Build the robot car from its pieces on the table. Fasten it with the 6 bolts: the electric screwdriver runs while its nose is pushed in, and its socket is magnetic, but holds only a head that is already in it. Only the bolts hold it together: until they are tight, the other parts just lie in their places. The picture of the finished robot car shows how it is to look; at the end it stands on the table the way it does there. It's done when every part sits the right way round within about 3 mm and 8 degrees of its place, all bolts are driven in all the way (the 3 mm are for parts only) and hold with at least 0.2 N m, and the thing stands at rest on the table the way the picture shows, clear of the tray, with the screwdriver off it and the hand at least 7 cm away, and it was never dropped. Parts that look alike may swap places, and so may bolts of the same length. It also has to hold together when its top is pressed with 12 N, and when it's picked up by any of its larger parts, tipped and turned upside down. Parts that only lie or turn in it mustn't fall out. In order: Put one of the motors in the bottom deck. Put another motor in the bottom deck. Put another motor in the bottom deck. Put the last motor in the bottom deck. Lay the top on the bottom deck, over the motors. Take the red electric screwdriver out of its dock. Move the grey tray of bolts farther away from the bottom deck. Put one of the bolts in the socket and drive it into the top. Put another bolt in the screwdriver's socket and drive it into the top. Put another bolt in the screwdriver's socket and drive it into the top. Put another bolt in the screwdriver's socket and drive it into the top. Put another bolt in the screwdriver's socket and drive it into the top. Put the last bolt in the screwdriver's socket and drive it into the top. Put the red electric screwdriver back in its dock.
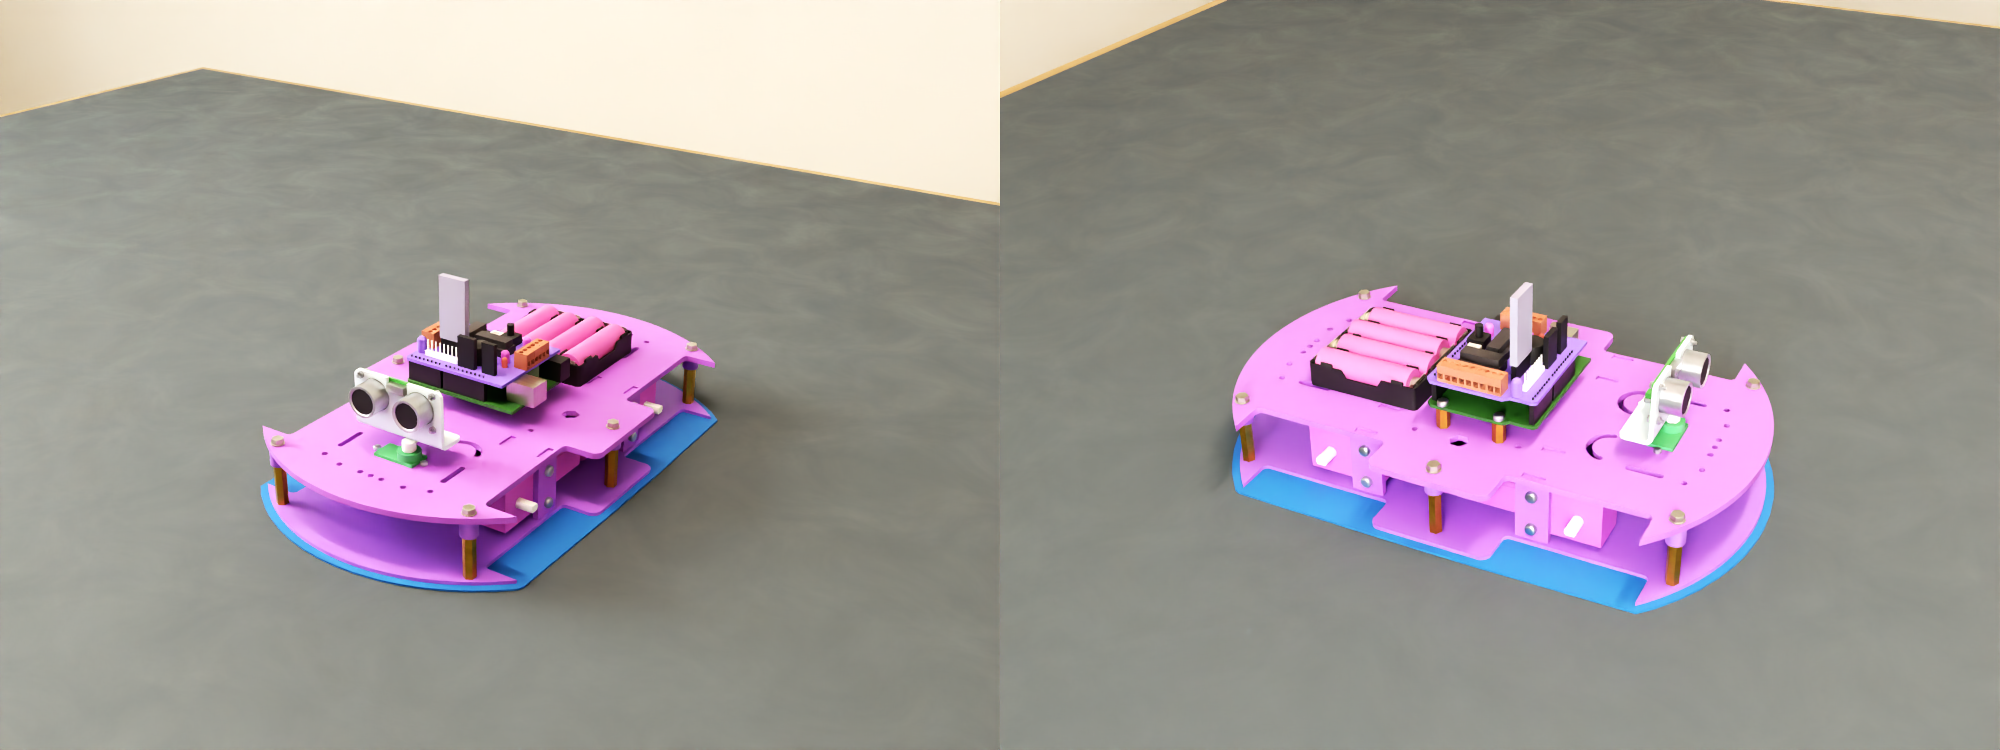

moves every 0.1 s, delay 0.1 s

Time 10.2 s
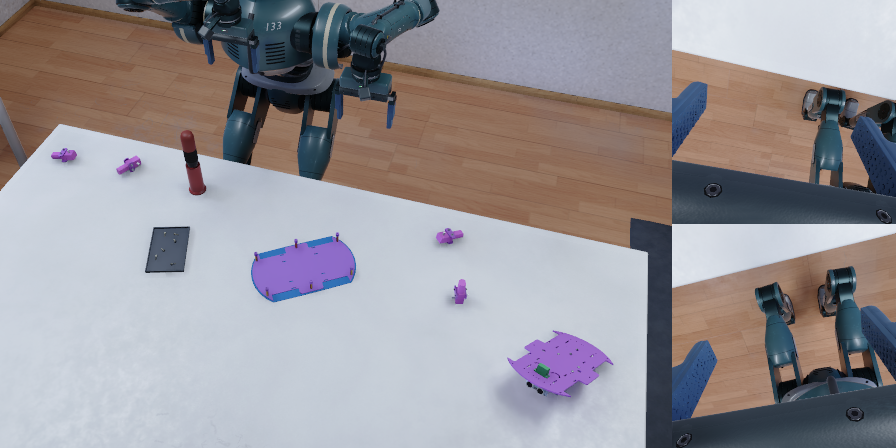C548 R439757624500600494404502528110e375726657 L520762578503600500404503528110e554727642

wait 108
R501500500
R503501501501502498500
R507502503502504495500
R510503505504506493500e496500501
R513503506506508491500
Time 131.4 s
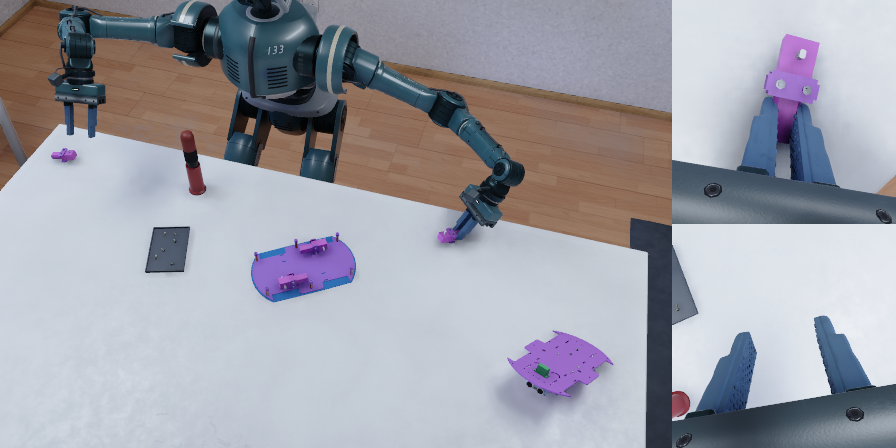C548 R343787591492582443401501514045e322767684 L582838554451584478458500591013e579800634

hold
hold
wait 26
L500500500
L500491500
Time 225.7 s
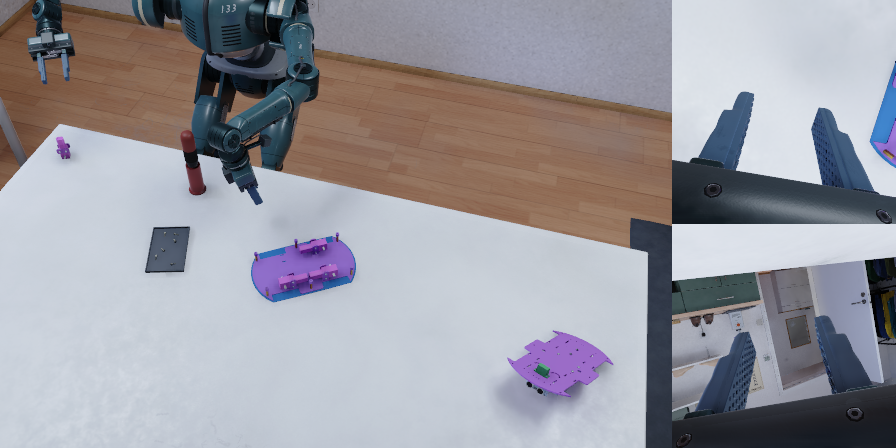C548 R317778636521543412597503525046e310720750 L451818570525596510533501406046e482773627

B503529500
B504531500
B504532500
B504534500
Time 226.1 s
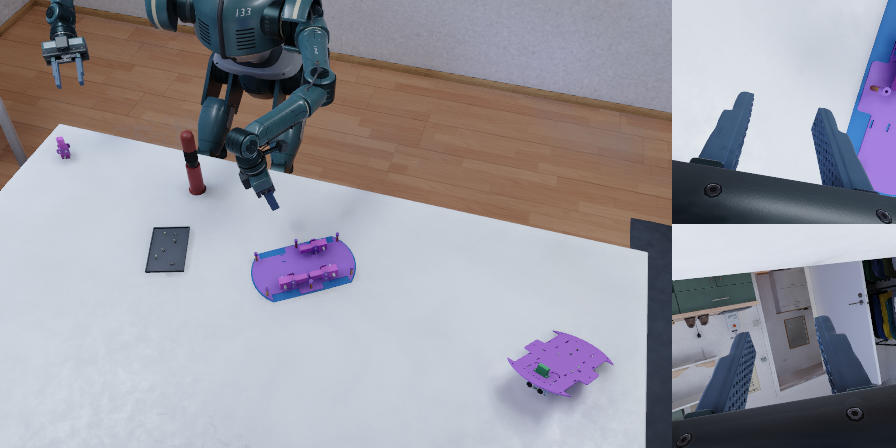C548 R328778631521543412597503525046e321720745 L463818565525596510533501406046e493773622

B504536500
B504537500
B504538500
B505539500
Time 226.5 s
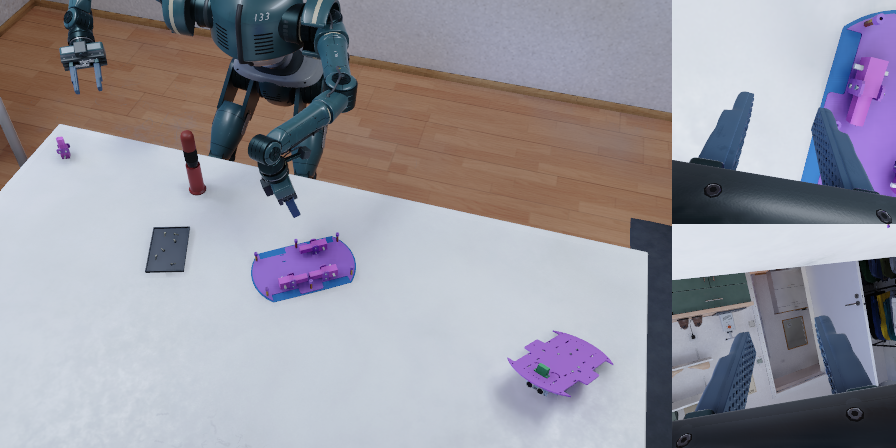C548 R342778625521543412597503525046e335720739 L476818559525596510533501406046e507773616

B505540500
B505540500
B504541500
B504541500
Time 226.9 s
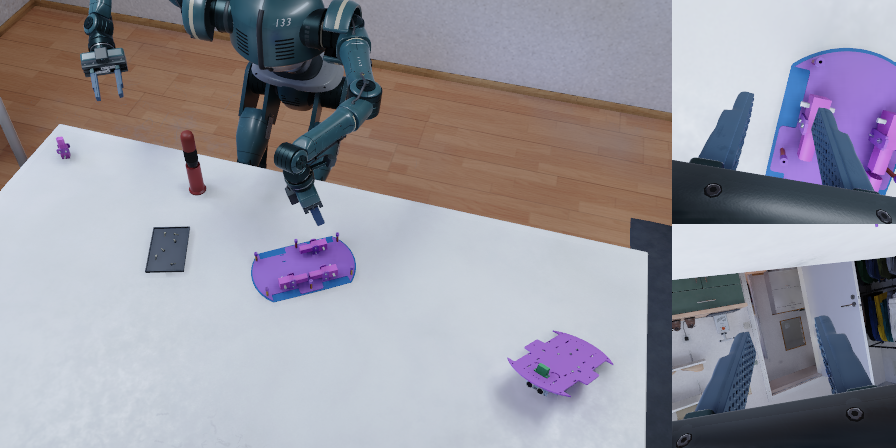C548 R358778618521543412597503525046e350720733 L492818552525596510533501406046e522773609

B505541500
B505541500
B505541500
B505541500
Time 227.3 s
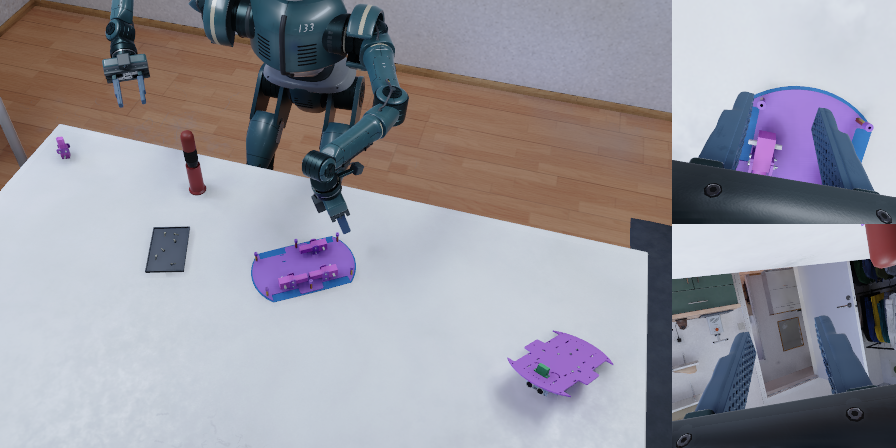C548 R374778611521543412597503525046e366720726 L508818545525596510533501406046e539773602

B505540500
B504539500
B504539500
B504538500
